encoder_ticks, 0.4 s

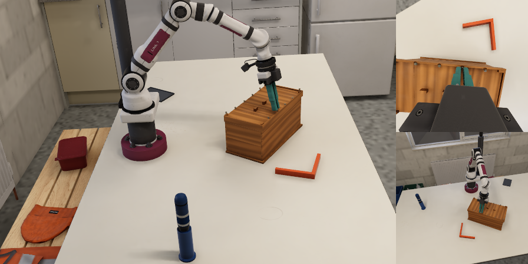R joints -1 33 88 -25 56 25, 489 -21 170, 19 -13 -97, -54 -84 0, 6. Camera 363 -1603 975, -8 87 -49, 100 5 -8
2032,2421,3055,1759,2689,2335,6

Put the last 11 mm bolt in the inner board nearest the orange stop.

2032,2426,3061,1762,2676,2341,0
